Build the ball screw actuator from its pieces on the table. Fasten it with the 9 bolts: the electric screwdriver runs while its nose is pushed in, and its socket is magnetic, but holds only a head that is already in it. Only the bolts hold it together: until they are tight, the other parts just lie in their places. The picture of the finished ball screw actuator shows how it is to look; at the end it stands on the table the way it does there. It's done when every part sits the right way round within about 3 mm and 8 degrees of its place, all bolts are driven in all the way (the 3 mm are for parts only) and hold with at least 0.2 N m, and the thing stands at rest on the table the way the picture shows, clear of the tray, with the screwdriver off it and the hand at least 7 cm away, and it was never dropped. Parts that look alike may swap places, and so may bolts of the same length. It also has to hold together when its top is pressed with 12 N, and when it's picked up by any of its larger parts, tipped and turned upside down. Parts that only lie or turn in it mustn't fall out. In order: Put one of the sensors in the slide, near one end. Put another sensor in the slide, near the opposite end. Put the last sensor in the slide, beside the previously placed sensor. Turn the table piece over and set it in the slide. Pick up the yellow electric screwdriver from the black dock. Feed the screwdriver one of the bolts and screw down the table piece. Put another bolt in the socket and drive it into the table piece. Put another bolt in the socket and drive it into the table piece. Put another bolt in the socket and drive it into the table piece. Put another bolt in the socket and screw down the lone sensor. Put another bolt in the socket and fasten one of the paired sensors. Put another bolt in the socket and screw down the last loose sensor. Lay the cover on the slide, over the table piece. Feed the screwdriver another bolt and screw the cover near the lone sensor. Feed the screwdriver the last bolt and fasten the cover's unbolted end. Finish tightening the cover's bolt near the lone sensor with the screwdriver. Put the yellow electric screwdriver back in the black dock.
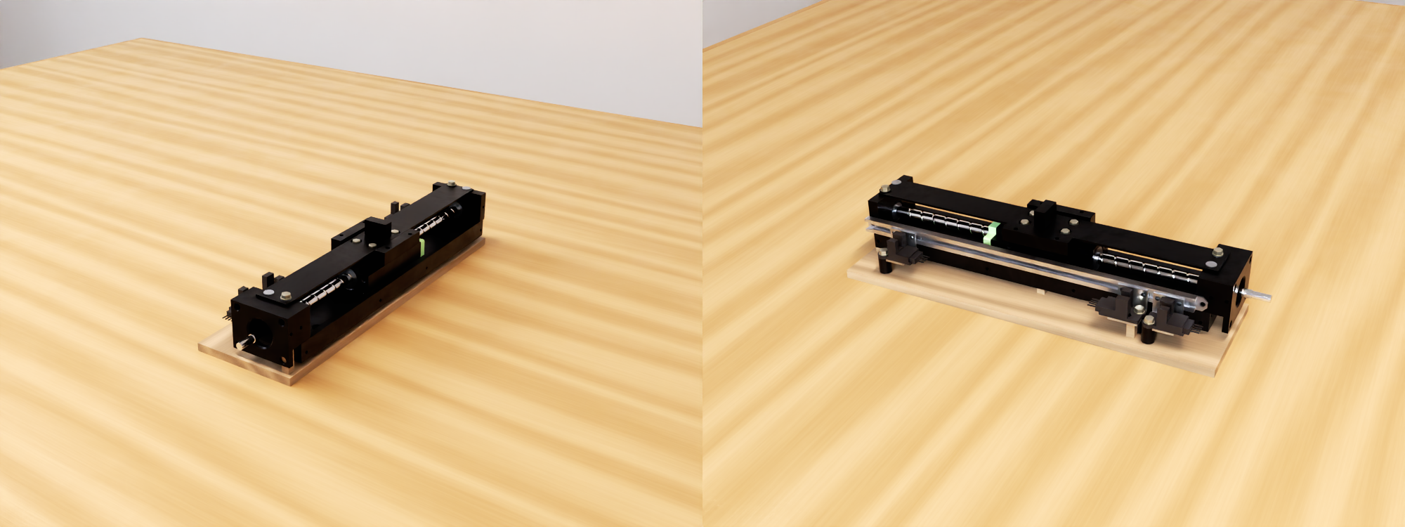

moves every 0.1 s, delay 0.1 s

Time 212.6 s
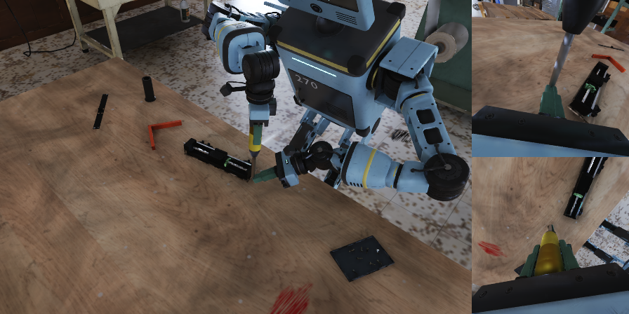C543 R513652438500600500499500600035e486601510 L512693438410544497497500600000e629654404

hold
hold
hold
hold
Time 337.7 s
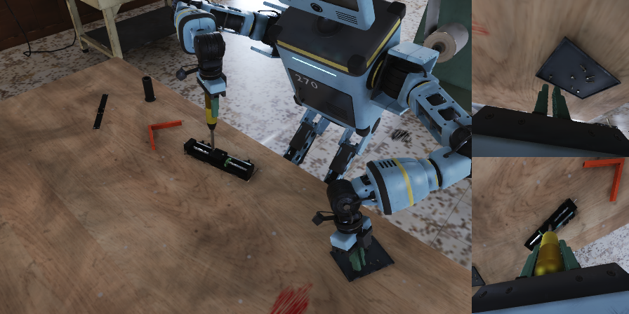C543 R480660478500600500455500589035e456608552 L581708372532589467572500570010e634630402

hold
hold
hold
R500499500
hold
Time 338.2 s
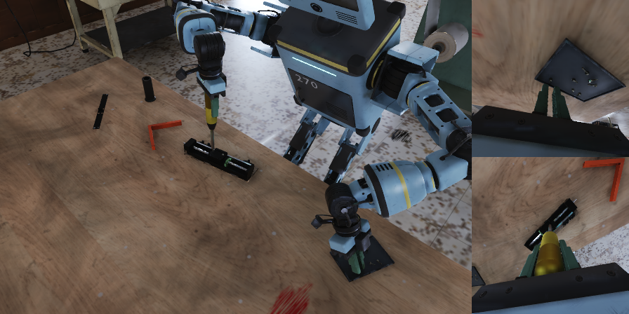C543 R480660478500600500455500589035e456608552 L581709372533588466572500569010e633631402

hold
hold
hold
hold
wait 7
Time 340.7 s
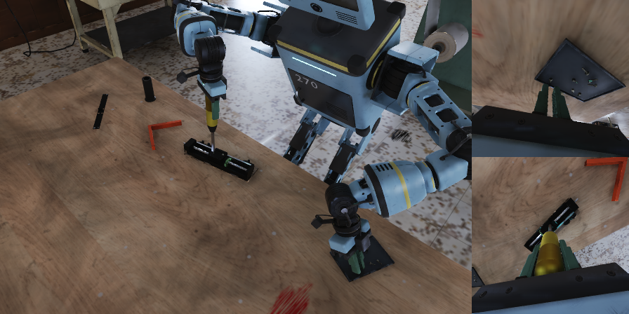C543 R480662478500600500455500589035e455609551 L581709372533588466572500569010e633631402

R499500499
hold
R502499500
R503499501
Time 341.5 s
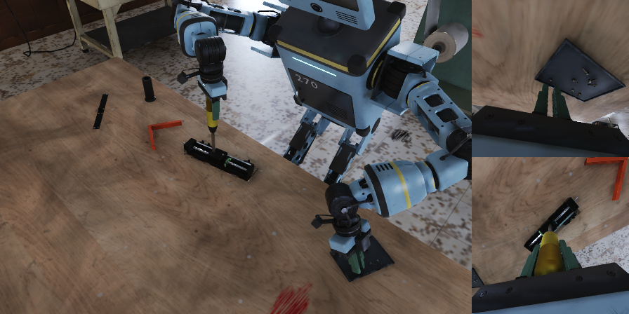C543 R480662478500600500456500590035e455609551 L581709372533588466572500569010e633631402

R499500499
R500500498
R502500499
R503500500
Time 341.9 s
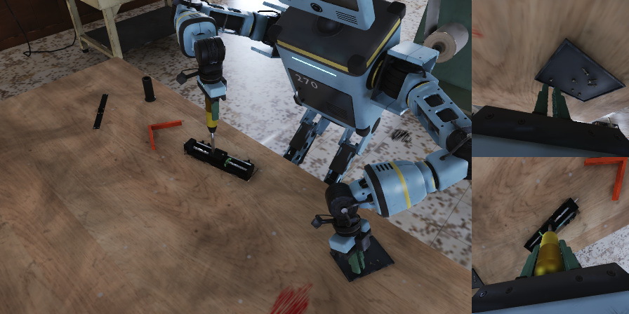C543 R480662478500600500456500590035e455609551 L581709372533588466572500569010e633631402

R501500501
R499499502
R499498501
R499498499
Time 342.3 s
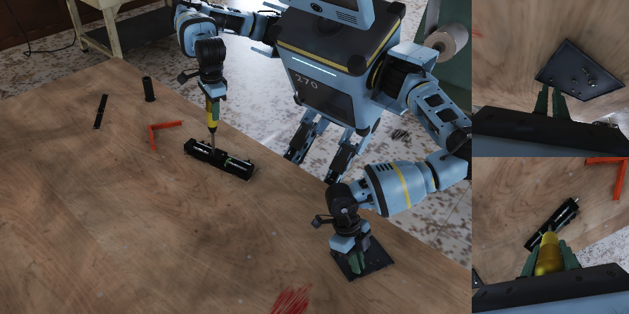C543 R480663478500600499456500590035e455609551 L581709372533588466572499569010e633631402

R501499499
hold
hold
hold
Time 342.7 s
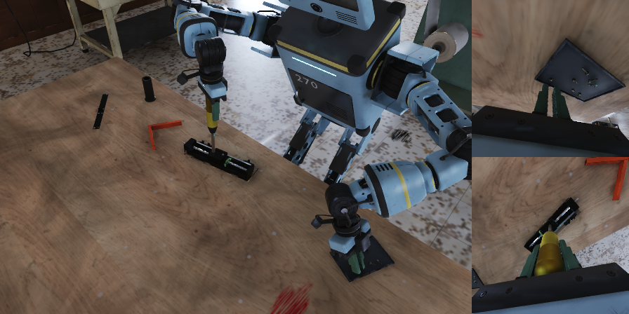C543 R480663478500600500456500590035e455609551 L581709372533588466572500569010e633631402

R500500500
hold
R500501500
hold
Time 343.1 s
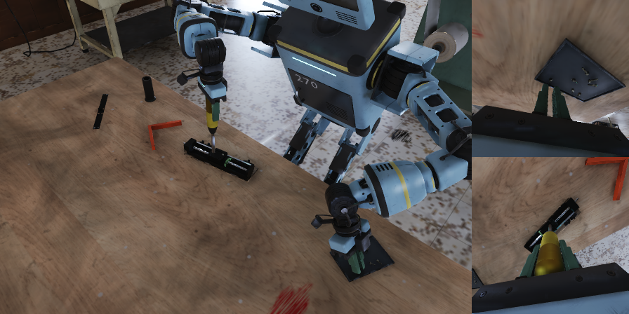C543 R480663478500600500456500590035e455610551 L581709372533588466572500569010e633631402

R500500500
R500500500
R500501500
R500501500
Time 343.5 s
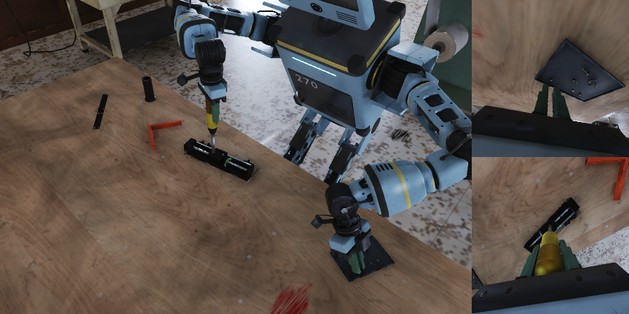C543 R480664478500600500456500590035e455610551 L581709372533588466572500569010e633631402

R500501500
hold
R500501500
R500502500
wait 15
R500502500 L500503499
R500503500 L500506497e497499500
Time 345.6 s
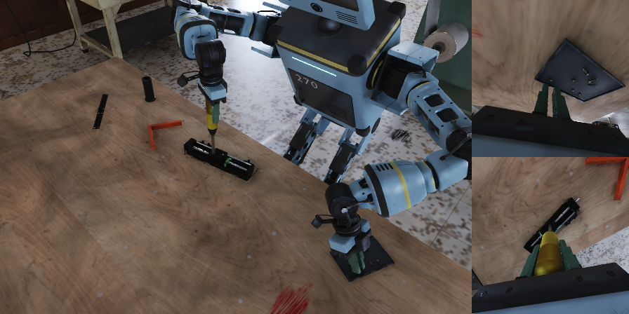C543 R480665478500600500456500590035e455610551 L581709372533588466572500569010e633631402

R500504500 L500507496
R500504501 L500506497500501500500
L500506499
L499505499
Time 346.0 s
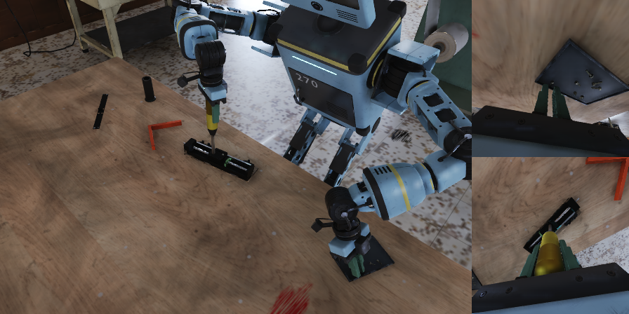C543 R480665478500600500456500590035e455610551 L581712370533588466573499569010e632632402

L499504500
hold
hold
L500501500500500500490
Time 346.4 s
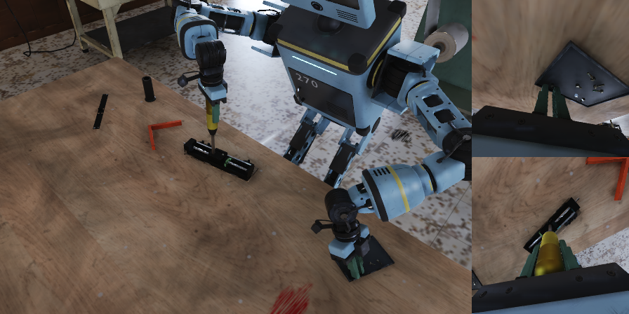C543 R480665478499600499456500590035e455610551 L581713370533588466573500569010e632632402

hold
hold
hold
hold
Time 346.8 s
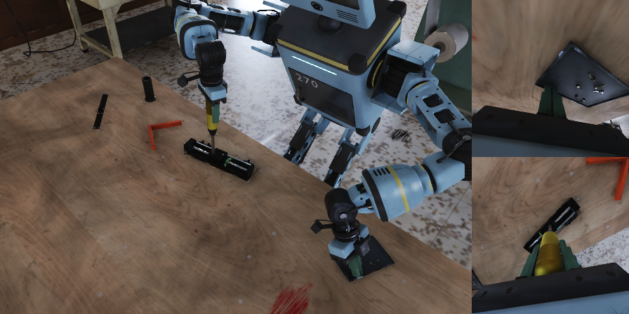C543 R480665478500600499456500590035e455610551 L581713370533588465573500569001e632632402

hold
hold
hold
hold
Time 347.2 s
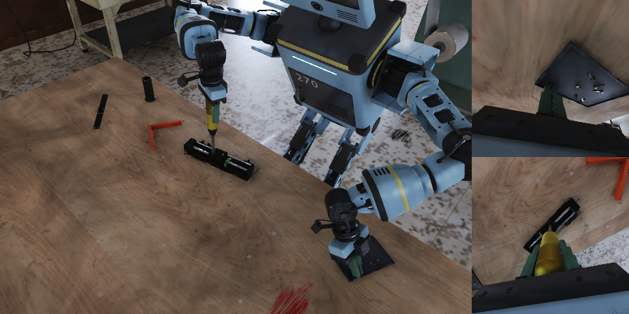C543 R480665478499600499456500590035e455610551 L581713370533588466573500569002e632632402

hold
hold
hold
hold
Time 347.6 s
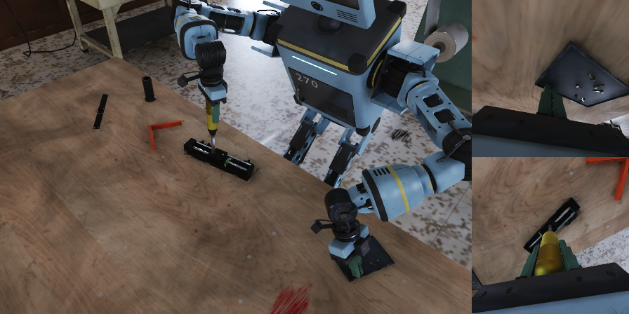C543 R480665478499600499456500590035e455610551 L581713370533588466573500569002e632632402

hold
hold
hold
hold
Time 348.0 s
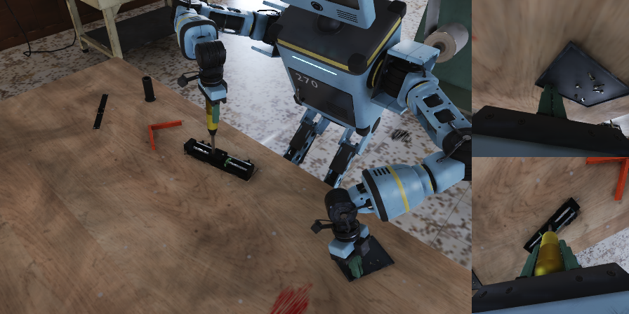C543 R480665478499600499456500590035e455610551 L581713370533588466573500569002e632632402

hold
L500498501
R500505500 L499490502
R500506501 L494482506501499502500
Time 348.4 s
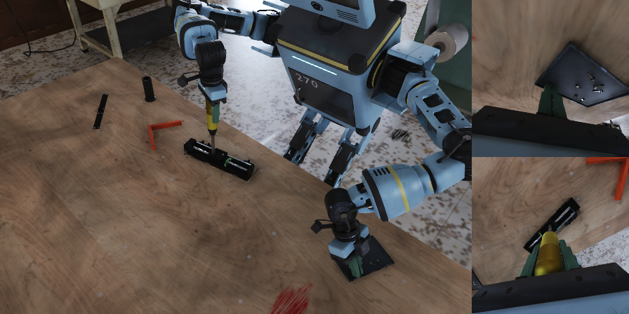C543 R480665478500600499456500590035e455610551 L581713371533588466573500569002e632632402

R500505501 L483479518505497505500
L474480529507496506500
R500505500 L468481533508496508500e488491499
L465482534510495509500
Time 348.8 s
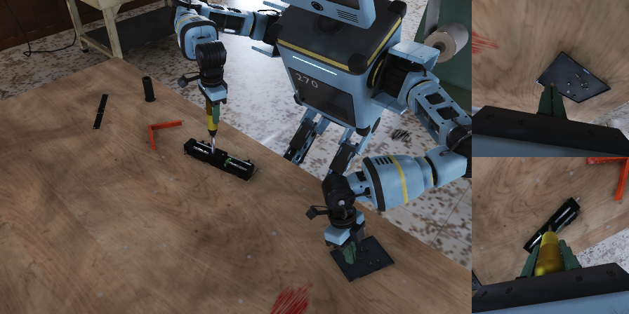C543 R480666478499600499456500590035e455610551 L574705378528592472570500571002e631630402

L464483536511495511500
L463486538512495514500
L463490538514495516500e496500500
L462491536515495518500
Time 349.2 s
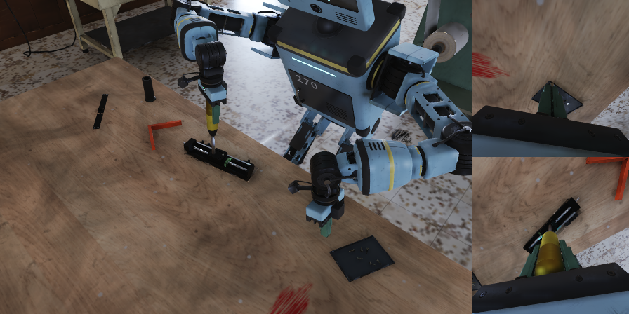C543 R480666478499600499456500590035e455611551 L559697394513598488565500576002e627628402

L461493536516495520500
L460495537517495522500
R500504500 L458496538517495523500e504513500
L458498540517495524500
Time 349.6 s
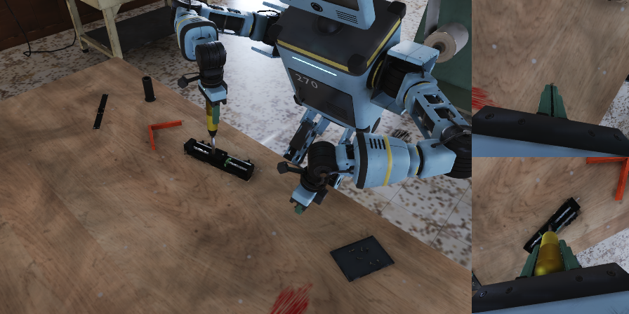C543 R480666478499600500456500590035e455611551 L541694410484598512559500581002e627631402

L458500540516494525500
L461501538516494525500
L464500534514495524500e501522502
L470500528512496521500
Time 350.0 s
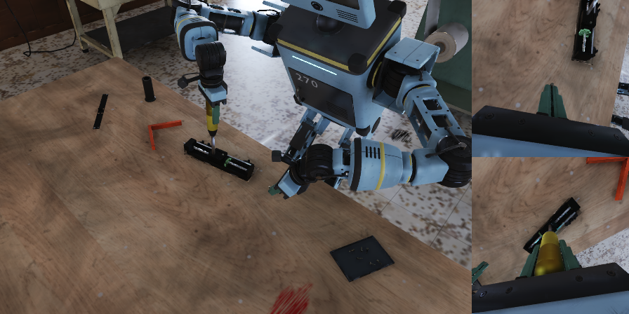C543 R480666478499600500456500590035e455610551 L523693428450581531552499585002e627640402

R500505501 L478500520508497515500
L487501513505498509500
L494501506
L498501501500500502500
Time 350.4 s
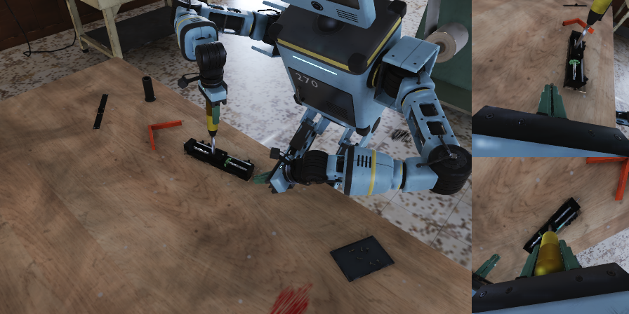C543 R480666478499600499456500590035e455610551 L513693437432562538548499588002e626647403

L500501500500500501500
hold
L500500499
hold
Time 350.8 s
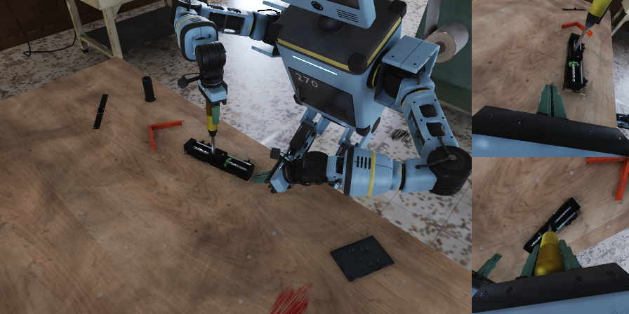C543 R480666478499600499456500590035e455610551 L513693438430561538548500588002e626647403

hold
hold
hold
hold
